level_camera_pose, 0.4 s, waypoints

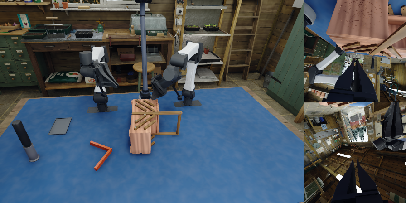R -160 419 761, 87 -7 -50, 49 -5 87, 9. L 19 537 845, -77 63 8, -11 -1 -99, 6. Camera 744, 1 55 83, 100 -2 0
R460605440587493450549495587009 L505634461423563508489499401006

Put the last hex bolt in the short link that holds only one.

R451612428566515426575476562009 L506638462424565509489501401000
